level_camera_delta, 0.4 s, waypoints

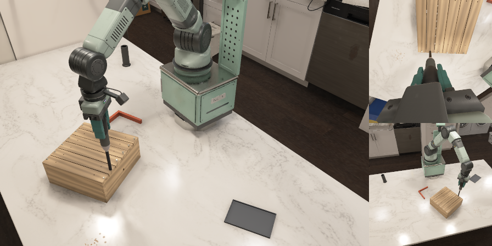R -247 639 773, 1 100 0, 16 0 99, 34. Camera 913, 0 62 78, 100 0 0

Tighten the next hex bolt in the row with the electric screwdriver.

R500505500500500500466
